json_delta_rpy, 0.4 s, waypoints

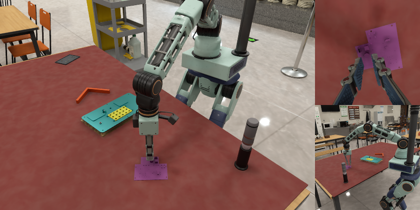R 638 147 52, -1 -1 -100, 74 67 -2, 21. Base. Camera 1086 568 671, -63 -54 -56, -65 76 -1

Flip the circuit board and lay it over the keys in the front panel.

{"arm": {"position": {"x": -0.3, "y": -0.5, "z": -24.5}, "rotation": {"roll": 0.0, "pitch": -0.1, "yaw": 0.0}}, "base": {"forward": 0.1, "left": 0.0, "turn_left": 0.0}}
